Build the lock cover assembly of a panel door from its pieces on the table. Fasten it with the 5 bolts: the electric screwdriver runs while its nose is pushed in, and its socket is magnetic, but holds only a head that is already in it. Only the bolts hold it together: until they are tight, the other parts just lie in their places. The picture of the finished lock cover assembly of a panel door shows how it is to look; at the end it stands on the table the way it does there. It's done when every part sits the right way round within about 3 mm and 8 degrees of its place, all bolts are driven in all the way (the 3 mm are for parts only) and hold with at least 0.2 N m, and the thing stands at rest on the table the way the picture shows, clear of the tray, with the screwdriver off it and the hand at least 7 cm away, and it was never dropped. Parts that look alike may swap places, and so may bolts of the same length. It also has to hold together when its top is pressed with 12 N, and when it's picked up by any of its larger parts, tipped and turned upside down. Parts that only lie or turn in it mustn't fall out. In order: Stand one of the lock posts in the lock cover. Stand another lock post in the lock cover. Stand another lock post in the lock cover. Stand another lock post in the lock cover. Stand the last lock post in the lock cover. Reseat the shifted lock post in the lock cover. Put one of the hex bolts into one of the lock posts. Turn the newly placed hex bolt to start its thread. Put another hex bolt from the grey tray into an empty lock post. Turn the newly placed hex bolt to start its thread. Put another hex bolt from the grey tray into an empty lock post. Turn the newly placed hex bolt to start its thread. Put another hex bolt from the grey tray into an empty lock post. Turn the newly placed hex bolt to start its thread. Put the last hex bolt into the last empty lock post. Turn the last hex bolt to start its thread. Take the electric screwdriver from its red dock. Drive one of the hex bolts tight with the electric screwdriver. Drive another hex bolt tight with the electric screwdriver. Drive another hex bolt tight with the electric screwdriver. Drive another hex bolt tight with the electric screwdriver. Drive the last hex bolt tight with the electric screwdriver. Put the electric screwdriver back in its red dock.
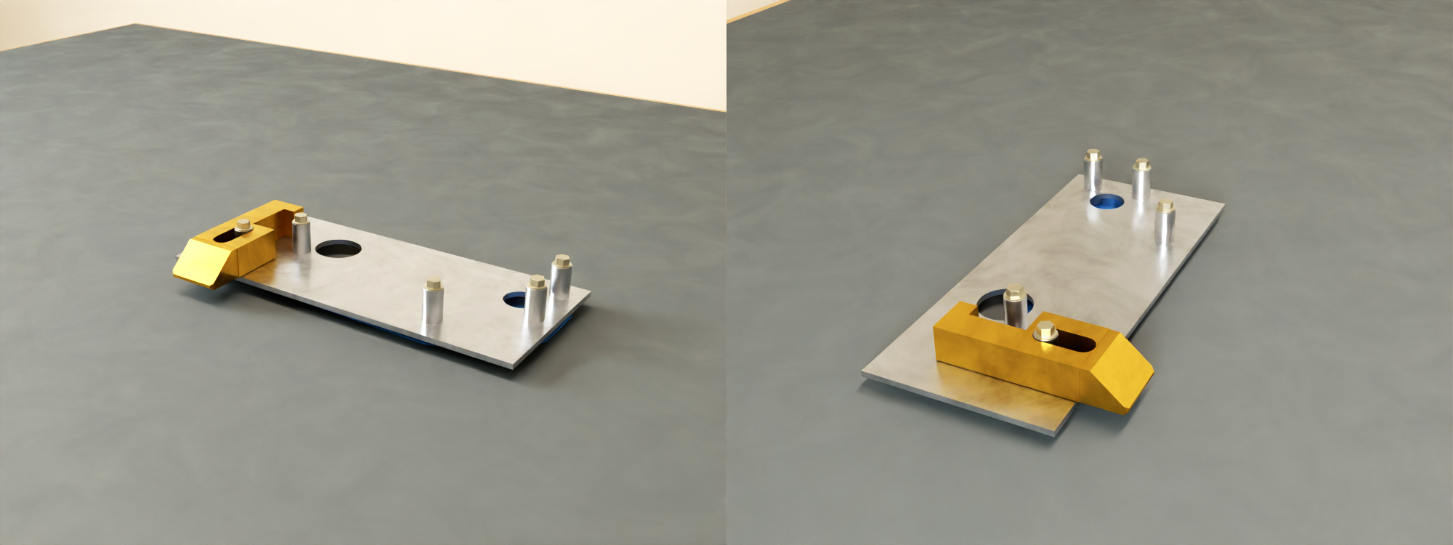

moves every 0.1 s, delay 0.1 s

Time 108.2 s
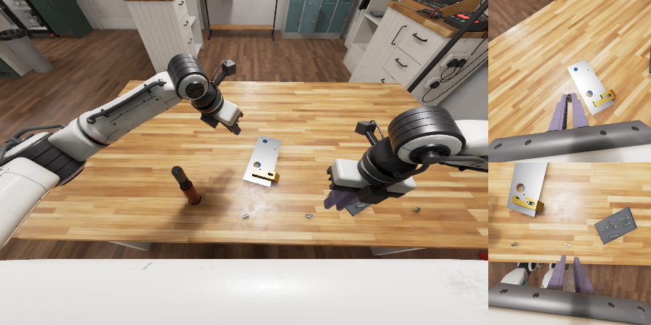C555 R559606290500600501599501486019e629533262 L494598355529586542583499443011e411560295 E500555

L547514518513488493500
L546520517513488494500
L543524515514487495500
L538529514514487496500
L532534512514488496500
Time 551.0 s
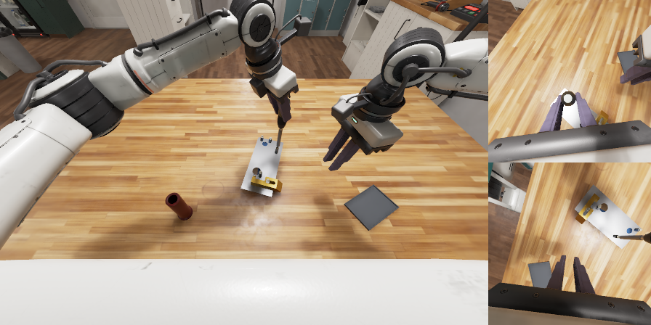C555 R559593315500600500478500597020e621519273 L528580352541588523549499413030e436538305 E500555

hold
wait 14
L500500499
L499501500
L498503500
L499504500
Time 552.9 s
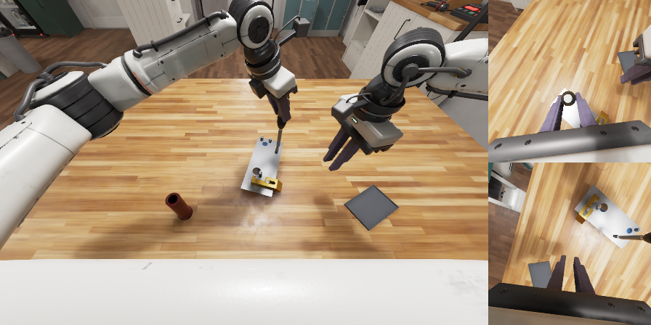C555 R559593315500600500478500597020e621519273 L528580352541588523549499413030e435538305 E500555

L500504500
L500503499
L500503499
L500503500
L499503500
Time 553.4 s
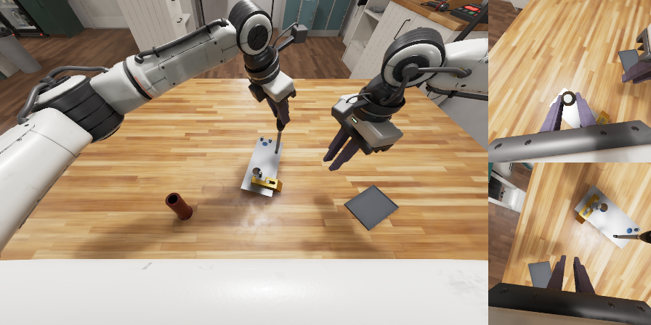C555 R559593315500600500478500597020e621519273 L528583351541588523549499413030e435540305 E500555

L499504500
hold
L500502500
L501503500500500501500
L502503501499500502500
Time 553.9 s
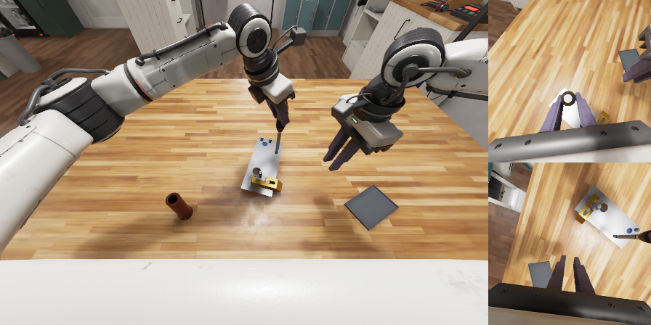C555 R559593315500600500478500597020e621519273 L528583352541588523549499413030e435541305 E500555

L503503502498500503500
L504503502498500503500
L504503501499500503500
L505502501499500503500
L504502501498500503500
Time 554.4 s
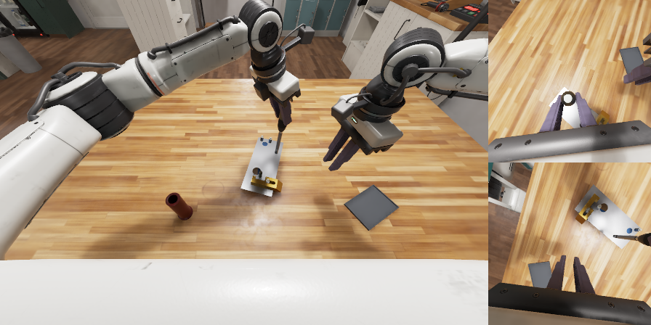C555 R559593315500600500478500597020e621519273 L530584352537591521549500413030e440539305 E500555

L503503501
L502504501499500501500
hold
L501504500
L500505500
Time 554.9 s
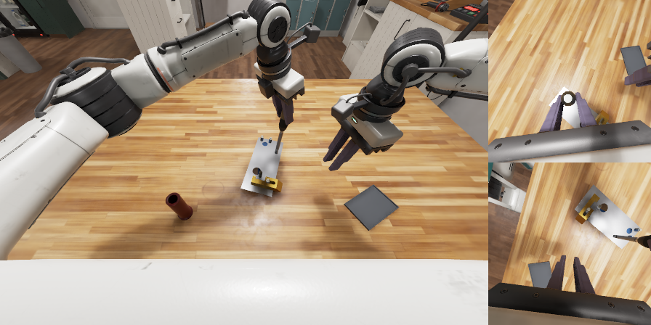C555 R559593315500600500478500597020e621519273 L531584353534592519549500413030e444537305 E500555

L500505500500500500500
hold
hold
L500505500
hold
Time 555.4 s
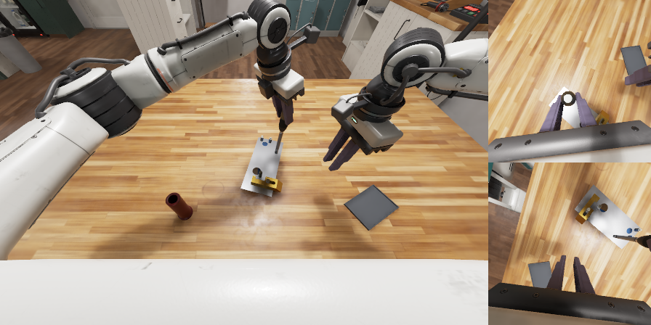C555 R559593315500600500478500597020e621519273 L531584353534592519550500413030e444537305 E500555

L500505501
hold
hold
hold
hold
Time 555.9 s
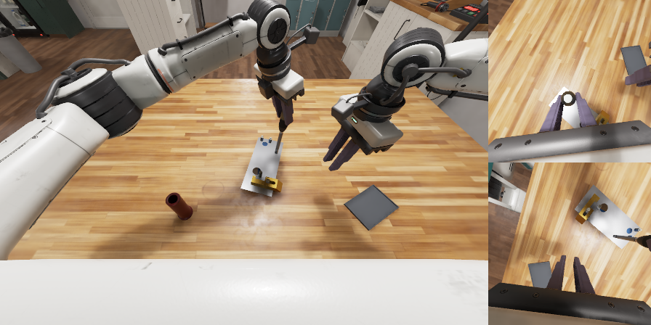C555 R559593315500600500478500597020e621519273 L531584353534592519550499413030e444537305 E500555

hold
hold
L500504500
hold
hold
L500505501
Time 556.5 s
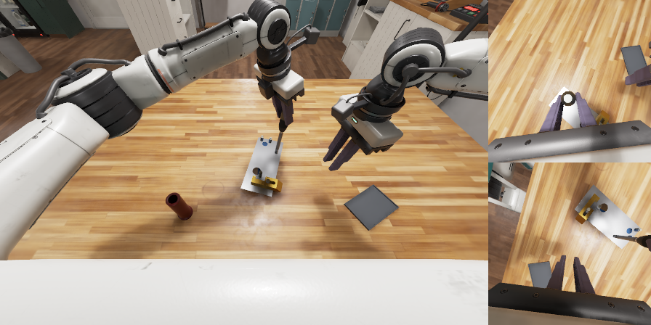C555 R559593315500600500478500597020e621519273 L531584353534592519549500413030e444537305 E500555

L500506500
hold
hold
L500505501
hold
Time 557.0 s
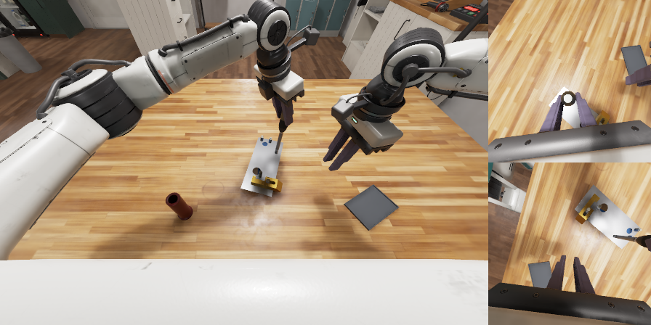C555 R559593315500600500478500597020e621519273 L531585353534592519550500413030e444538305 E500555

hold
hold
L500506500
hold
hold
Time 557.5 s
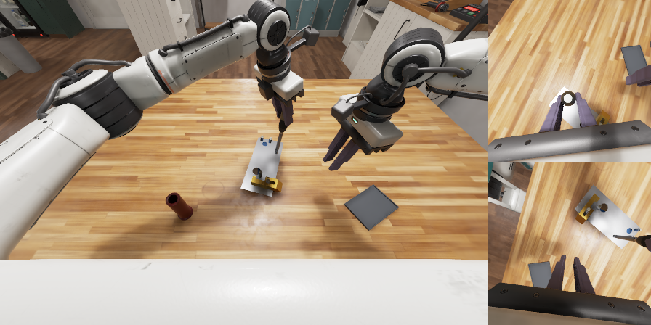C555 R559593315500600500478500597020e621519273 L531585353534592519550500413030e444538305 E500555

L501505501
hold
L500505500
hold
hold
